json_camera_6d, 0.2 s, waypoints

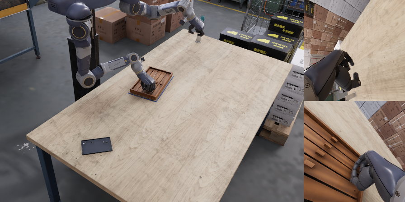R -24 -59 1835, -8 84 54, 92 26 -28, 0, tips 18 39 106, 19 52 108, 7 45 66, -10 42 58, -21 41 53. L 290 -441 1931, -2 45 89, -93 -34 15, 13, tips 18 -27 106, 17 -67 107, 7 -43 74, -10 -40 66, -21 -39 59. Base. Camera 1115, 7 -78 -62
{"right": {"position": [-0.024, -0.059, 1.835], "rotation": [0.381, -0.473, 0.794, 0.921, 0.265, -0.285], "gripper": 0.000, "thumb": [0.018, 0.039, 0.106], "index": [0.019, 0.052, 0.108], "middle": [0.007, 0.045, 0.066], "ring": [-0.010, 0.042, 0.058], "little": [-0.021, 0.041, 0.053]}, "left": {"position": [0.290, -0.441, 1.931], "rotation": [-0.369, 0.826, -0.427, -0.929, -0.338, 0.150], "gripper": 0.013, "thumb": [0.018, -0.027, 0.106], "index": [0.017, -0.067, 0.107], "middle": [0.007, -0.043, 0.074], "ring": [-0.010, -0.040, 0.066], "little": [-0.021, -0.039, 0.059]}, "base": [0.000, 0.000, 0.000]}

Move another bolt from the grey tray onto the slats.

{"right": {"position": [-0.024, -0.059, 1.835], "rotation": [0.394, -0.470, 0.790, 0.916, 0.269, -0.297], "gripper": 0.003, "thumb": [0.018, 0.032, 0.106], "index": [0.018, 0.060, 0.108], "middle": [0.007, 0.045, 0.067], "ring": [-0.010, 0.043, 0.058], "little": [-0.021, 0.041, 0.054]}, "left": {"position": [0.290, -0.441, 1.930], "rotation": [-0.367, 0.825, -0.430, -0.930, -0.333, 0.155], "gripper": 0.013, "thumb": [0.018, -0.027, 0.107], "index": [0.018, -0.066, 0.107], "middle": [0.007, -0.043, 0.075], "ring": [-0.010, -0.040, 0.065], "little": [-0.021, -0.039, 0.059]}, "base": [0.000, 0.000, 0.000]}
